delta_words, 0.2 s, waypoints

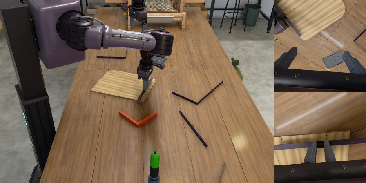R 46 847 1273, -1 100 0, -34 0 -94, 17. L 5 612 1462, -1 100 0, -51 -1 86, 110. Base. Camera 1655, 0 57 82, 100 0 0

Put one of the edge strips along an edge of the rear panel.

R down 16 near 2 tipaway 0 close 17 L right 0 B500500500
